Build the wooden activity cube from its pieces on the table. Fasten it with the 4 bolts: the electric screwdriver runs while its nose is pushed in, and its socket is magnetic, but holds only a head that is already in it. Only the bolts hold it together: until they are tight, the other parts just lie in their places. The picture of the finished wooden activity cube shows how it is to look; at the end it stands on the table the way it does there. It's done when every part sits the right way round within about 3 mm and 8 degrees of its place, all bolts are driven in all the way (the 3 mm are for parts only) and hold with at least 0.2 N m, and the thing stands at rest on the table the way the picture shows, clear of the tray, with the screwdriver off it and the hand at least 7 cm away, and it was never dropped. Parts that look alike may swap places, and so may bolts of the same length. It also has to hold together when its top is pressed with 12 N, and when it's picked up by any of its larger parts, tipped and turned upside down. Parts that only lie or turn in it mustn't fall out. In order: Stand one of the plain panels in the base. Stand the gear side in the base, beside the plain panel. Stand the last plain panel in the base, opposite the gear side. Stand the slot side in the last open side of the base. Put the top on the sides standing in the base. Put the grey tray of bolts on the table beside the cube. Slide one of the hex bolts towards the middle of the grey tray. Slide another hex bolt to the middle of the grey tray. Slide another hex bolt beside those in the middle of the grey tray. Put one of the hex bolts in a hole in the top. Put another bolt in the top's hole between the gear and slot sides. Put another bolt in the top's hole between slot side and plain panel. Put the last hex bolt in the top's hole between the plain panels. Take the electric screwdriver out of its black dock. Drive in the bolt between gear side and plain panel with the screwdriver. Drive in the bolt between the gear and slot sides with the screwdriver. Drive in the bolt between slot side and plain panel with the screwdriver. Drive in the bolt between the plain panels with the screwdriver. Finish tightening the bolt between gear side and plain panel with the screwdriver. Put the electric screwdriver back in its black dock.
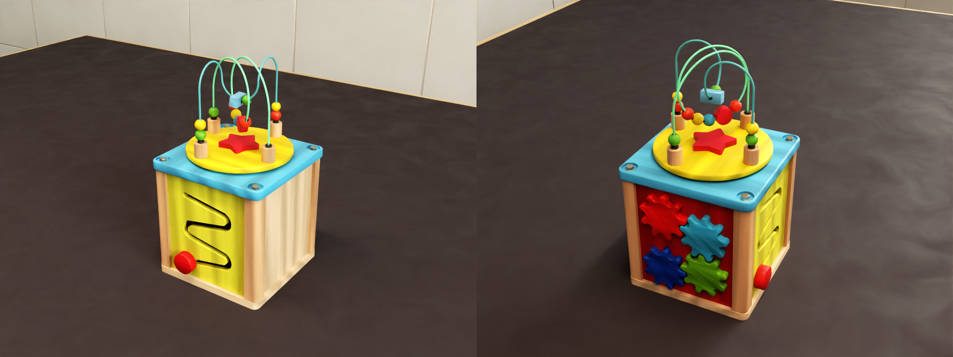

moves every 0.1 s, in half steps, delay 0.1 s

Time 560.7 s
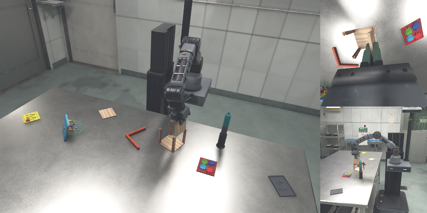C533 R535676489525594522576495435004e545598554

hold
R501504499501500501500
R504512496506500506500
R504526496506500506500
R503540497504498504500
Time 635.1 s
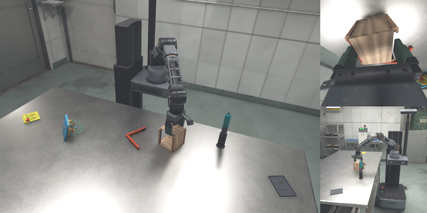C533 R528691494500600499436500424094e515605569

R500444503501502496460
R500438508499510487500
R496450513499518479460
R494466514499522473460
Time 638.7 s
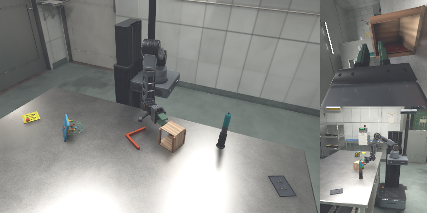C533 R517692506550500414499600500025e494608567

R522500459
R520498466
R515498478
R509498489
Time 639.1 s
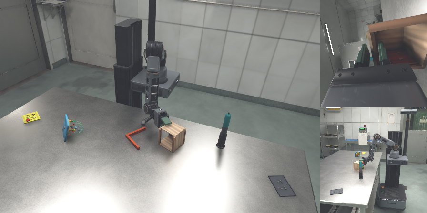C533 R521691499550500413499600500025e498610566

hold
R500500500
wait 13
R500500500501500499475
hold
R500500500500500500500
hold
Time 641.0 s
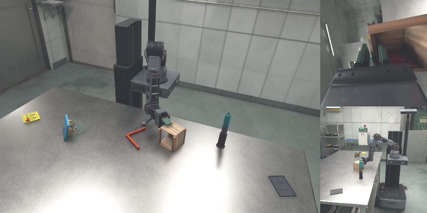C533 R521691499550500413500600500023e498610566

hold
hold
hold
hold
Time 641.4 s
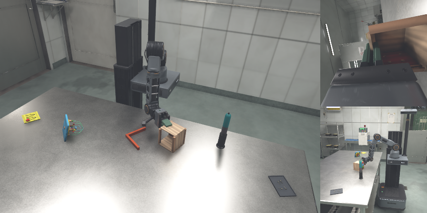C533 R521691499550500413500600500004e498610566

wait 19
R500496500
R500476500
R501454501500500503500
R503438500498496510500
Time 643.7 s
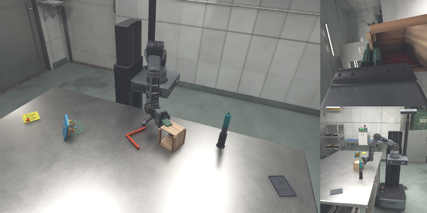C533 R521687499550501413499600500004e498606568

R503436500498490518500
R501446499497486525500
R503460497497482531500
R504470496496482534500
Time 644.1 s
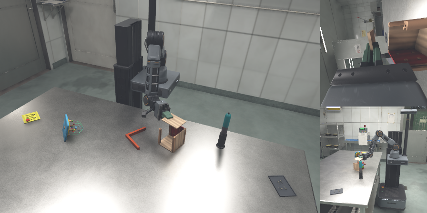C533 R522676499556507417485599498004e497595576

R503474494498482535500
R503474497498482535500
R501476496496482534500
R501476496496482534500
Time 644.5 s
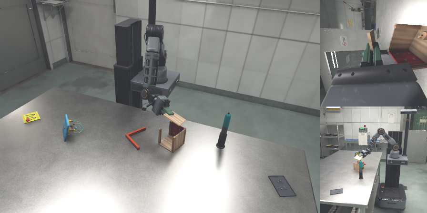C533 R522671498563521425460591492004e497589582

R503476494496482534500
R503478494496482534500
R504480493498482535500
R503480494498484535500
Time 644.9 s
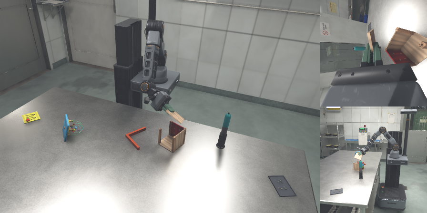C533 R523666497565535433440579483004e497585587

R503480494496484534500
R503480494496482534500
R502484493498482535500
R502486493498482535500
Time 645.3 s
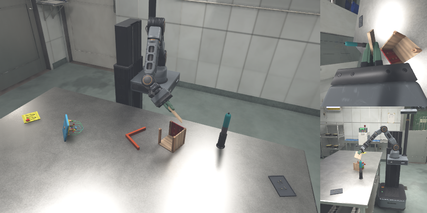C533 R523662495562551440425561473004e499582590

R500488494496482534500
R500490494496482534500
R500490494498482532500
R499492493498484535500
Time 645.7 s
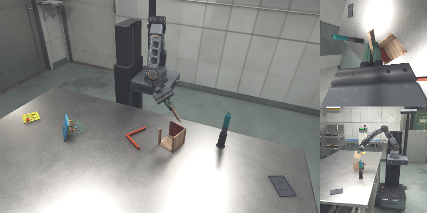C533 R523659494555564447417540462004e500581591

R499494493498484535500
R500496494496482534500
R500498494496482534500
R500502494496482534500
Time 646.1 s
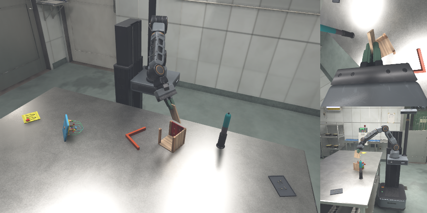C533 R523658492542577452415514449004e503581591

R500502494496482534500
R497506494498482535500
R497508494498482535500
R496512496498482535500
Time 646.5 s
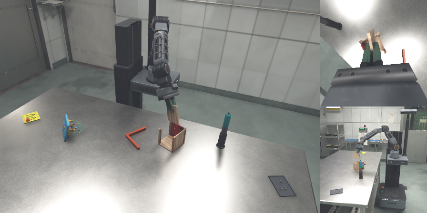C533 R523659491529584455421495439004e505582590

R497514497496484534500
R497518497496484534500
R497526497497484531500
R497540497498488524500
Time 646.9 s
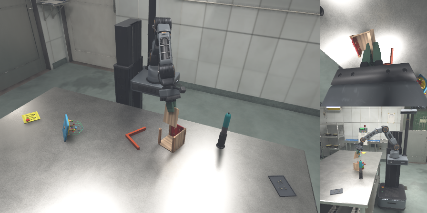C533 R522662490513589456433475430004e508583589

R499550499500492514500
R500548500
R499538501
R499520501
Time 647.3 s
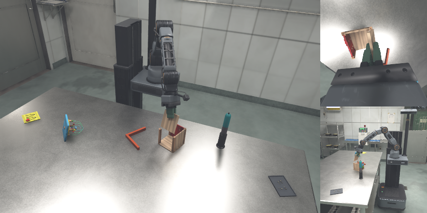C533 R522672490508589456439469427004e509586585

hold
hold
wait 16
R500502500
R499506499
